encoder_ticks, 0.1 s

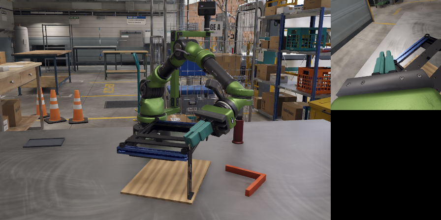R joints 23 51 0 67 -98 84 -91, 457 -405 182, -21 -90 -39, -97 22 0, 6. Camera 859 -1052 431, -58 78 -22, 80 60 0
2304,2628,2044,2816,936,3009,1018,6

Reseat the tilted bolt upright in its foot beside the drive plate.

2317,2609,2067,2856,913,3014,1039,0
